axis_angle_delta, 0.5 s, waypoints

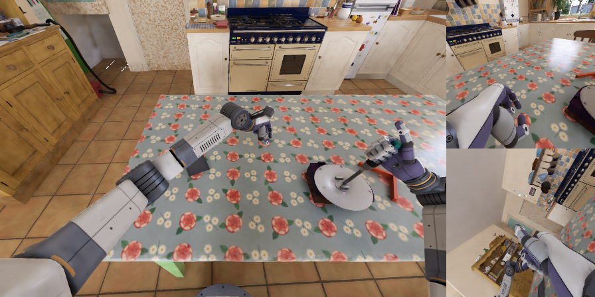R 447 -406 1044, -2 95 33, 99 -4 16, 0, tips 66 94 80, 22 39 68, 5 37 66, -11 35 63, -27 35 64. L 620 -184 895, -21 -49 -85, -91 41 -1, 4, tips 17 -33 106, 18 -61 108, 6 -43 74, -10 -40 66, -21 -39 59. Base. Camera 130 0 1370, 68 0 -73, 0 -100 0

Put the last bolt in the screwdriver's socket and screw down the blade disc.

right position: 0.0 -0.1 -0.2; rotation: -0.97 -0.23 -0.06 0.2; thumb: -0.2 0.1 0.0; index: 0.0 0.1 -0.4; middle: 0.0 0.3 -0.4; ring: 0.0 0.2 -0.4; little: 0.0 0.1 -0.2
left position: 0.0 0.0 0.0; gripper: 0.4; thumb: 0.0 -0.1 0.0; index: -0.1 0.0 0.0; middle: 0.0 0.0 0.0; ring: 0.0 0.0 0.0; little: 0.1 0.0 -0.1
